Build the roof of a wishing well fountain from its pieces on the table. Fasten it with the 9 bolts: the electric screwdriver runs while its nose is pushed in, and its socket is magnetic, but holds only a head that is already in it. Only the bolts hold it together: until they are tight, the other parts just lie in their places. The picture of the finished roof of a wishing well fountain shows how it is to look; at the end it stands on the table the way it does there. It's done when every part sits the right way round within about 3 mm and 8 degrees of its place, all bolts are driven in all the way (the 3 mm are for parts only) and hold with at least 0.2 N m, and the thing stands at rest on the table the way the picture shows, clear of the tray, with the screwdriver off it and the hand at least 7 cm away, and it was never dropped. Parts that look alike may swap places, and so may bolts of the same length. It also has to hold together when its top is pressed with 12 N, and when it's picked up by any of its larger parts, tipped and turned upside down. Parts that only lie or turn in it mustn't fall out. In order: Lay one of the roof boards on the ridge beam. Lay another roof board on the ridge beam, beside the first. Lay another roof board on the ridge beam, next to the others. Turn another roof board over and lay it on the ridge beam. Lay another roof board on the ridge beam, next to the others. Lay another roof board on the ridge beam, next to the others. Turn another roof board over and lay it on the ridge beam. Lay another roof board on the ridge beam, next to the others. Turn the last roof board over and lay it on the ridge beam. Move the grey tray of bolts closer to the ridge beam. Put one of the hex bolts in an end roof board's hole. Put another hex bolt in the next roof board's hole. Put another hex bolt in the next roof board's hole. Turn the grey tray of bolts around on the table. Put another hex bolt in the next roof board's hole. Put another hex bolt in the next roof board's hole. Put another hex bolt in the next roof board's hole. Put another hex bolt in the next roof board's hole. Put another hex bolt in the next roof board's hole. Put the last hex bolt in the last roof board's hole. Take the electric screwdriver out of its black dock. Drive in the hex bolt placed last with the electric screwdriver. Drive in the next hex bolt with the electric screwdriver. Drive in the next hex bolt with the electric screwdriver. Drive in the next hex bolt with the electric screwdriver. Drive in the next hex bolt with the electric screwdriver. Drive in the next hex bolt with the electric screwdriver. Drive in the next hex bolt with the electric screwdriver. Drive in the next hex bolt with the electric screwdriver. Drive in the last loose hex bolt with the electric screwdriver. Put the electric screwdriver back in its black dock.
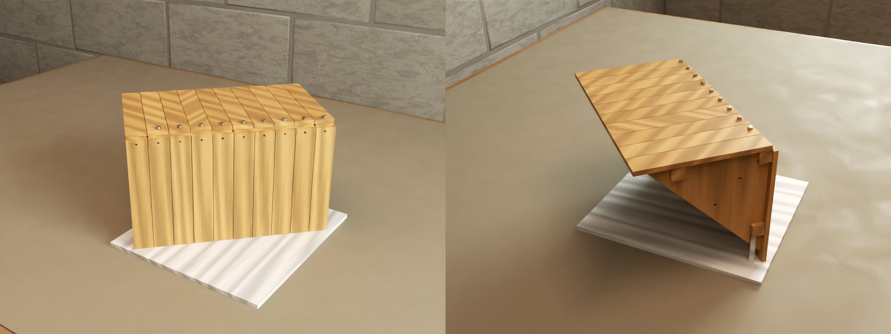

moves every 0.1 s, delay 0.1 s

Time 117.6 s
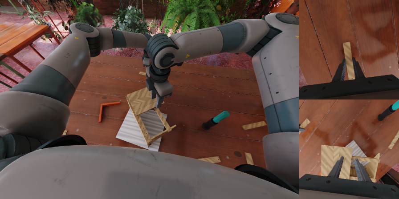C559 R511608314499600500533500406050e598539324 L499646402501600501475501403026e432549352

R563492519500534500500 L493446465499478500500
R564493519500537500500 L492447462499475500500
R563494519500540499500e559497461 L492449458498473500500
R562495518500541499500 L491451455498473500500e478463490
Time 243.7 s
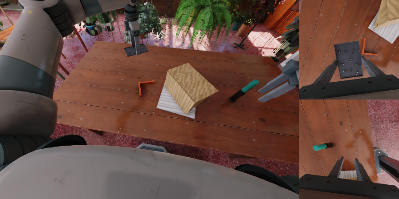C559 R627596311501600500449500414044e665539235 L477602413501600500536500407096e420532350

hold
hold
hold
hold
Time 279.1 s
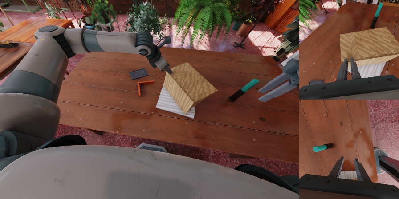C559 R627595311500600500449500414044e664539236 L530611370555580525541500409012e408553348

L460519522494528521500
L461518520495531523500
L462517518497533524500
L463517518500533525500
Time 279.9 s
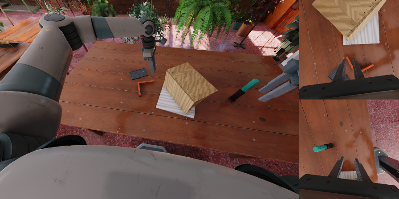C559 R627595311500600500449500414044e664539235 L505623385513599497473500404024e420545351

L468514524513533523500
L468514525515532521500
L469514526517532520500e507493501
Re500497502 L471514527519532518500
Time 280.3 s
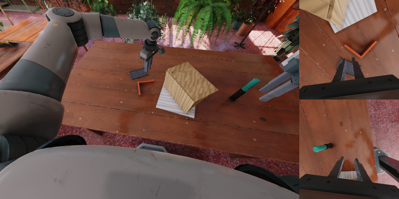C559 R627595311500600500449500414044e663538235 L493629395485598514434501425024e427542352

L472515528520533516500
L473517529521533514500
L473517530522533511500e477504496
Re500500502 L474518529523532509500
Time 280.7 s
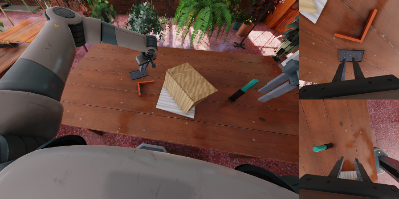C559 R627596311500600500449500414044e663539235 L484635405479587544410500456024e422543351

L474520528523530506500
L476521526521527504500
L479524522517523502500e462535490
Re500499502 L484524517512517501500e466540489
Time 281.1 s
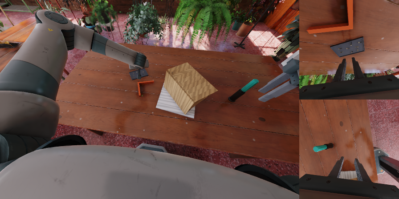C559 R627596311500600500449500414044e664540236 L476643415493571570401501489024e410548349

L488521511507510500500
L492515507504504500500
hold
hold
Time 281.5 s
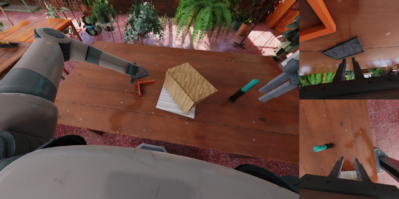C559 R627596311500600500449500414044e664539235 L472650419501565576400500501024e405557347

L499500500
hold
hold
hold
hold
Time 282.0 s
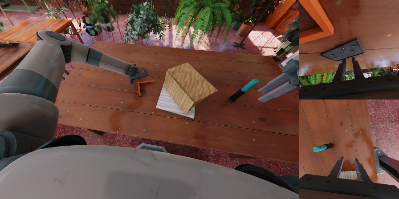C559 R627596311500600500449500414044e664539235 L472650419501565576400500501024e405558347

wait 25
L499499499500500500488
L499501500500501500500
L499503501500503500500
L499504501500504500500
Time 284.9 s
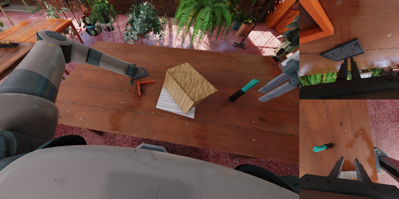C559 R627596311500600500449500414044e664539235 L472650419501565576400500501012e404558347

L498505501500504500500
L499505501
L499505500
L500504499
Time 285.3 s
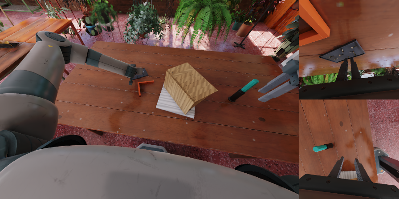C559 R627596311500600500449500414044e664539235 L472652420504565576400500505012e403558346

L500503499
L499503499
L499502499
L499502499
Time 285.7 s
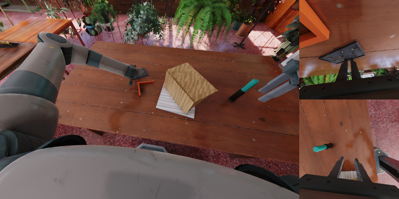C559 R627596311500600500449500414044e664539235 L472654420504565576400500506012e404560346

L499501499
L499499499
hold
hold
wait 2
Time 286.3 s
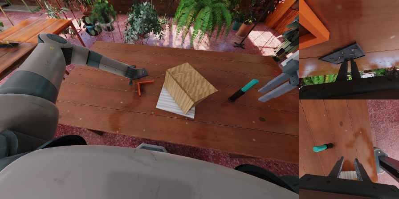C559 R627596311500600500449500414044e664539235 L472654420504565576400500506012e404560346

hold
L499499499500500500488
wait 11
L500498499
L502490497
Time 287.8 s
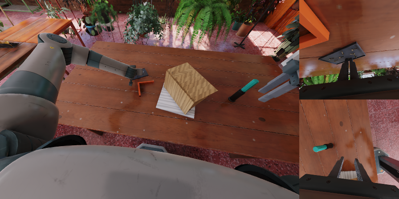C559 R627596311500600500449500414044e664539235 L472654420504565576400500506006e404560346

L505480494500499499500
L512469486496493499500
L518463478490486499500
L524461470484477499500
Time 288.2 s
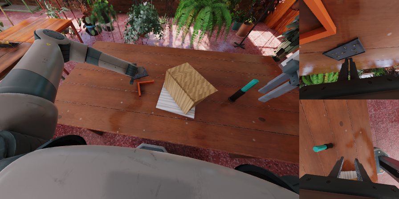C559 R627596311500600500449500414044e664539235 L476646416500568574400501499006e406554347

L525465465480470497500
L527469463477466495500
L527473462477465493500
L528475463477465490500e539488507
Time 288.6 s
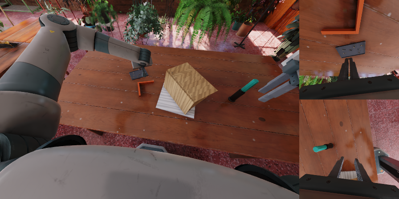C559 R627596311500600500449500414044e663539235 L484635405481584551407502463006e420545351

Re500500502 L528478464478465488500
L528480465480465486500e523498503
L529482466482465484500
L531480468485465482500
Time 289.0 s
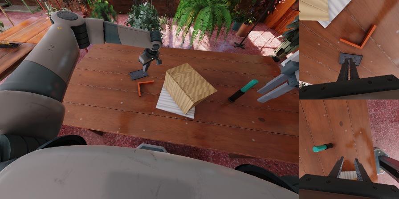C559 R627597311500600500449500414044e664540235 L492630394479595524427501432006e427545352

L531481469486465480500
L532481471488465479500
L533481472490465478500e484507498
Re500502502 L535481472493465477500
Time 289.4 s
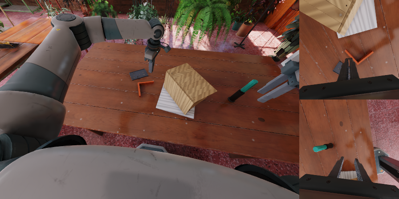C559 R627597311500600500449500414044e664540235 L505623383499600501467501406006e426547352

L536480473495465476500e476506496
L538479473498466476500
L540477473500466476500
L541478472502467476500
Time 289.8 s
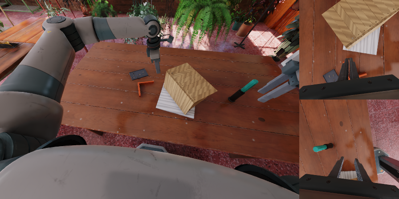C559 R627596311500600500449500414044e664540235 L516616375523597502503501400006e420548351

L541480473504469478500
L539483475504474482500
L535487478504480486500
L527494483503488491500
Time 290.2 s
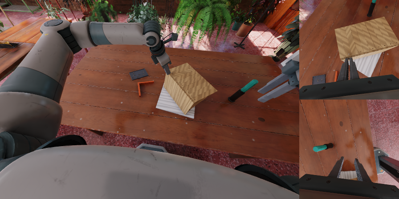C559 R627596311500600500449500414044e664540236 L532610365543588519540500408006e418550351

L520500488502494495500
L511502494
L504502497
hold
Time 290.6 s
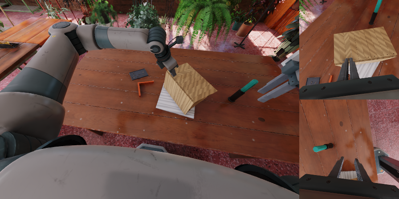C559 R627596311500600500449500414044e664540236 L537610363546586522544500410006e421552351

hold
L499499499
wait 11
L499500499
L498502498
L498503498
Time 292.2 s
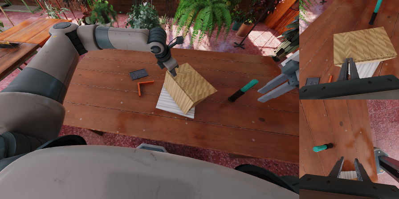C559 R627596311500600500449500414044e664540236 L537610362546586522544500410006e421552351

L498503498
L499502499
L499502499e501499500
L499502499
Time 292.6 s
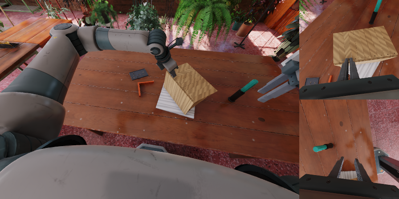C559 R627596311500600500449500414044e664540236 L537612362546586522544500410006e421553351

hold
L499502499
hold
L499501499
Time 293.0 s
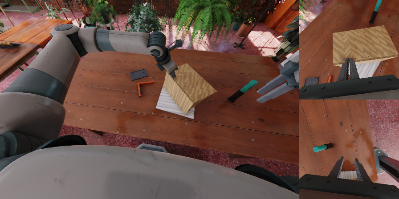C559 R627597311500600500449500414044e664540236 L537614362546586522544500410006e421554351

hold
L499501499
L498501499
L498502499
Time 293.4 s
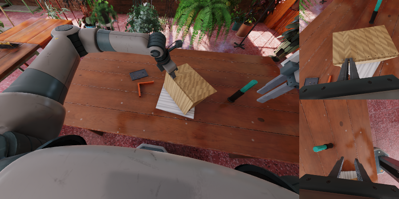C559 R627597311500600500449500414044e664540235 L537614362546586522544500410006e421554351

L499503499
hold
hold
hold
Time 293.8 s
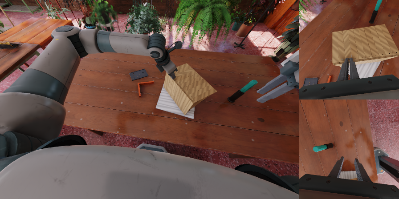C559 R627597311500600500449500414044e664540235 L537615362546586522544500410006e421555351

hold
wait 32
L499499499500500500514
L499499499500500500506
hold
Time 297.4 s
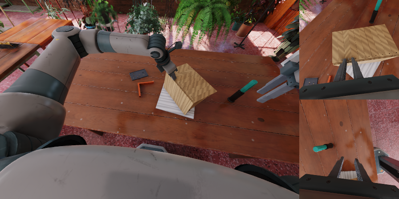C559 R627597311500600500449500414044e664540235 L537615362546586522544500410017e421555351

L498498499
L497496499
L496492498
L494490499500499499500
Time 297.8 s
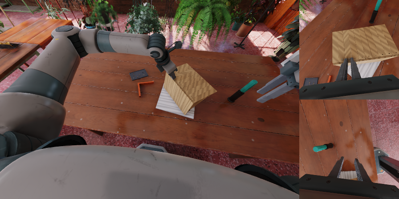C559 R627597311500600500449500414044e664540235 L536614362546586522544500410012e421554351

L486492503498497499500
L477497509494493498500
L466504516487486496500
L460510521480478494512
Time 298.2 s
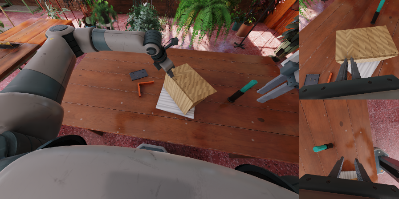C559 R627597311500600500449500414044e663540236 L532613364546586521549496413012e417554351

L457513522475472493500
L459514522473469492500e466517487
L463514520472468492500
L466514519473468492500
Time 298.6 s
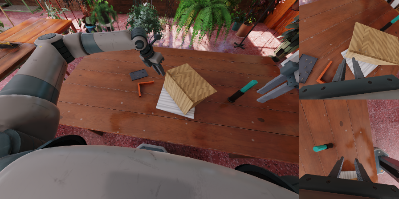C559 R627597311500600500449500414044e664540235 L517618373548587509575465443024e402561346

L468514518473467492500
L469515518473467492500
L471513518473467492500
L472513517474467492500e481513488
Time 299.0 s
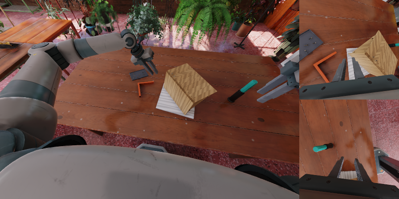C559 R627597311500600500449500414044e664540235 L506623379554584501584447490024e394567341

L473513517474467492500
L473513517474466492500
L473514518474466492500
L473514518475466492500
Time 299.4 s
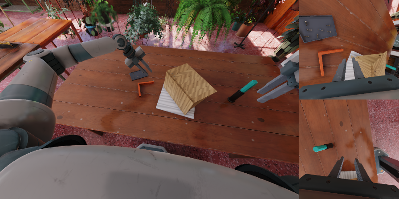C559 R627597311500600500449500414044e664540235 L498628386561579498573444540024e387571337

L473514519475466492500
L473514519475466492500
L472515520475465492500e486509488
L471516521476465492500
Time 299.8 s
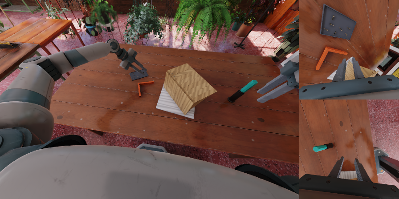C559 R627597311500600500449500414044e664540235 L489633393568573501543458580024e382576332

L470517522477465491500
L468520523477465491500
L467523524478466491500
L466525525480468491500
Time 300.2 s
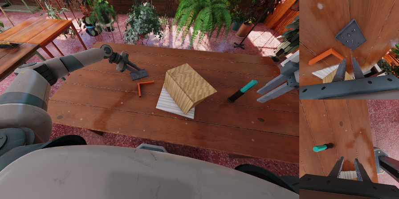C559 R627597311500600500449500414044e664540235 L478640401573567511502482598024e377579328

L468526523483473492500
L472525519487479494500
L480523514493487496500
L488518509
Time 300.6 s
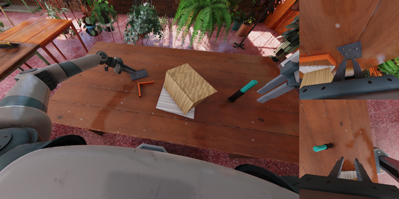C559 R627597311500600500449500414044e664540235 L470648408574565519476499597024e376583325

L494512503
L498505501
hold
hold
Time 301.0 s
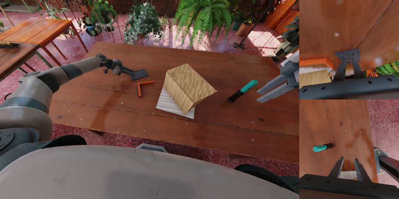C559 R627597311500600500449500414044e664540235 L468652409574564520473500596024e376586324

hold
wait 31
L500500499500500500486
L500501498500502500500
L500503498500503500500
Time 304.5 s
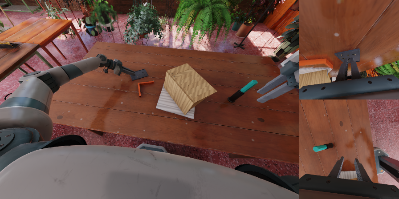C559 R627597311500600500449500414044e664540235 L468652409574564520474500596010e377586324

L500503498500504500500
L500504498
L500504499500502500500e506500504
L500504499
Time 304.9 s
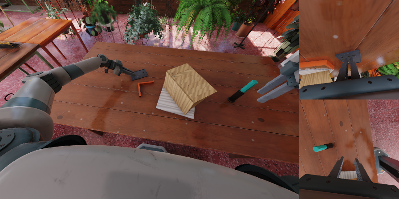C559 R627597311500600500449500414044e664540235 L468654409575564517477500597010e378587325

L500503499
L500503498
L500503499
L500502499
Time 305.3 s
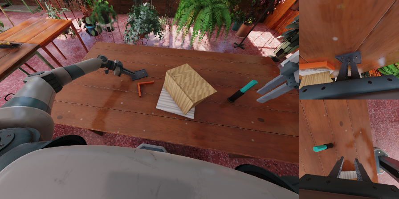C559 R627598311500600500449500414044e664540235 L468656409575564517478500597010e379588325

L500502499
hold
L499501499
L499499499
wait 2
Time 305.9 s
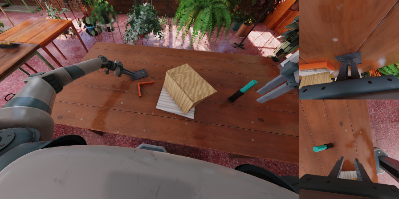C559 R627598311500600500449500414044e664540235 L468656409575564517478500597010e379588325

hold
L500499499
hold
L500499499500500500490
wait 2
